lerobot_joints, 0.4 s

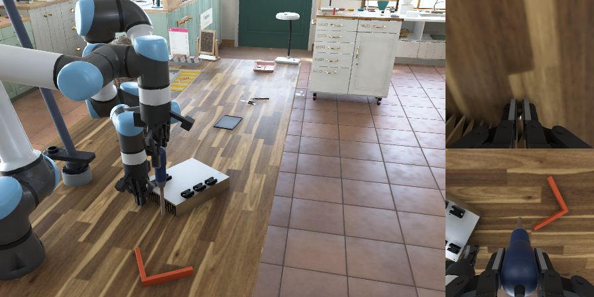R joints 4 -13 110 96 90 4, 437 -262 289, -1 -2 -100, 0 -100 2, 34. L joints 53 26 110 134 92 131, 289 -98 26, 1 4 -100, -98 20 0, 6. Camera 802 -1122 781, -20 87 -46, 97 22 0
{"right_j1.pos": 3.9, "right_j2.pos": -13.4, "right_j3.pos": 110.2, "right_j4.pos": 96.2, "right_j5.pos": 90.1, "right_j6.pos": 4.1, "right_grip.pos": 40, "left_j1.pos": 53.2, "left_j2.pos": 25.5, "left_j3.pos": 109.7, "left_j4.pos": 133.5, "left_j5.pos": 92.0, "left_j6.pos": 131.5, "left_grip.pos": 7}

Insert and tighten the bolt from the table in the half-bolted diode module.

{"right_j1.pos": 3.7, "right_j2.pos": -13.7, "right_j3.pos": 110.4, "right_j4.pos": 96.4, "right_j5.pos": 89.9, "right_j6.pos": 3.9, "right_grip.pos": 28, "left_j1.pos": 53.3, "left_j2.pos": 25.1, "left_j3.pos": 109.5, "left_j4.pos": 132.9, "left_j5.pos": 92.0, "left_j6.pos": 131.5, "left_grip.pos": 4}
